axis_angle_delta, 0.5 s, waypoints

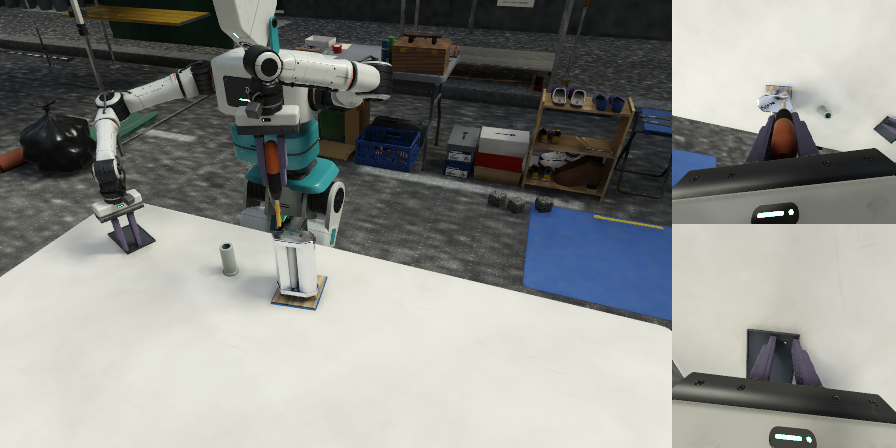R 499 -288 18, 1 0 -100, 91 -42 1, 29. L 514 271 370, 1 0 -100, 38 -93 0, 30. Base. Camera 1300 759 887, -75 -32 -58, -38 92 -2

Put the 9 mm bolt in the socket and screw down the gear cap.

right position: -0.1 0.0 -0.5; rotation: 0.25 0.46 0.85 0.4; gripper: 1.9
left position: 0.0 0.0 0.1; rotation: -0.93 0.36 0.00 0.5; gripper: 1.9
base: -0.1 0.0 0.0
